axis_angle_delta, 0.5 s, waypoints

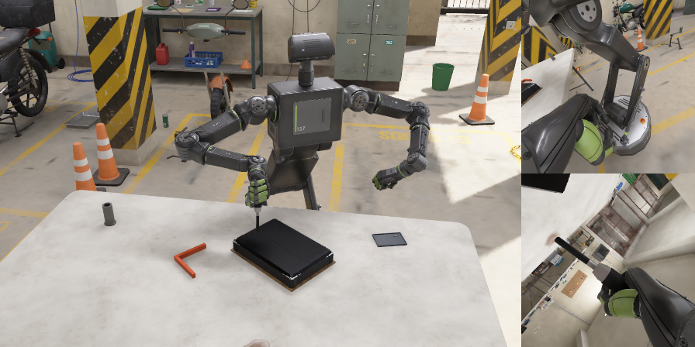R 518 -401 296, 57 -82 3, 82 57 0, 0, tips 35 63 103, 20 37 69, 5 34 69, -9 31 64, -22 32 60. L 183 311 36, -30 7 -95, 45 89 -8, 2, tips 17 -35 106, 18 -59 108, 7 -44 74, -9 -40 66, -21 -39 59. Base. Camera 1881 -752 1147, -85 25 -47, 29 96 -1

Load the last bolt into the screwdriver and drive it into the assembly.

right position: 0.1 0.2 0.1; rotation: 0.39 0.91 0.10 0.2; thumb: 0.0 0.2 -0.1; index: 0.0 0.8 -1.1; middle: 0.0 1.2 -1.0; ring: -0.1 1.0 -1.6; little: 0.1 0.9 -0.9
left position: 0.1 0.2 -0.1; rotation: -0.72 0.68 0.10 0.2; gripper: 0.2; thumb: 0.0 0.0 0.0; index: 0.0 0.0 0.0; middle: 0.0 0.0 0.0; ring: 0.0 0.0 0.0; little: 0.0 0.0 -0.1
base: 3.5 3.5 -12.3
